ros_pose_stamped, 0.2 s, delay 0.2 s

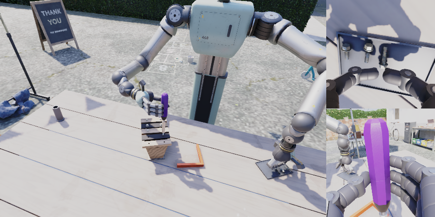R 574 -140 293, 34 94 1, 94 -34 2, 21, tips 0 -21 144, 23 18 146, 0 18 146, -23 18 146. L 488 429 25, -9 11 -99, 59 -79 -14, 4, tips 0 12 128, 23 -103 129, 0 -10 131, -23 -103 129. Base. Camera 1213 66 807, -75 -24 -61, -33 94 3
right_pose: {position: {x: 0.5741, y: -0.1400, z: 0.2933}, orientation: {x: -0.572, y: -0.410, z: -0.585, w: 0.404}}
right_gripper: {position: 0.0210}
right_thumb: {thumb_x: 0.0000, thumb_y: -0.0210, thumb_z: 0.1444}
right_index: {index_x: 0.0230, index_y: 0.0179, index_z: 0.1459}
right_middle: {middle_x: 0.0000, middle_y: 0.0176, middle_z: 0.1463}
right_ring: {ring_x: -0.0230, ring_y: 0.0178, ring_z: 0.1464}
left_pose: {position: {x: 0.4878, y: 0.4288, z: 0.0249}, orientation: {x: -0.947, y: -0.315, z: 0.023, w: 0.066}}
left_gripper: {position: 0.0043}
left_thumb: {thumb_x: 0.0000, thumb_y: 0.0120, thumb_z: 0.1285}
left_index: {index_x: 0.0230, index_y: -0.1025, index_z: 0.1293}
left_middle: {middle_x: 0.0000, middle_y: -0.0100, middle_z: 0.1306}
left_ring: {ring_x: -0.0230, ring_y: -0.1026, ring_z: 0.1292}
base: {forward: 0.0000, left: 0.0000, turn_left: 0.000}

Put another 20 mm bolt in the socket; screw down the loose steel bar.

right_pose: {position: {x: 0.5736, y: -0.1401, z: 0.2927}, orientation: {x: -0.572, y: -0.410, z: -0.585, w: 0.404}}
right_gripper: {position: 0.0059}
right_thumb: {thumb_x: 0.0000, thumb_y: 0.0097, thumb_z: 0.1286}
right_index: {index_x: 0.0230, index_y: 0.0007, index_z: 0.1395}
right_middle: {middle_x: 0.0000, middle_y: 0.0005, middle_z: 0.1401}
right_ring: {ring_x: -0.0230, ring_y: 0.0004, ring_z: 0.1391}
left_pose: {position: {x: 0.4868, y: 0.4283, z: 0.0231}, orientation: {x: -0.946, y: -0.315, z: 0.023, w: 0.066}}
left_gripper: {position: 0.0049}
left_thumb: {thumb_x: 0.0000, thumb_y: 0.0127, thumb_z: 0.1289}
left_index: {index_x: 0.0230, index_y: -0.1030, index_z: 0.1292}
left_middle: {middle_x: 0.0000, middle_y: -0.0100, middle_z: 0.1307}
left_ring: {ring_x: -0.0230, ring_y: -0.1030, ring_z: 0.1291}
base: {forward: -0.0002, left: 0.0000, turn_left: 0.000}
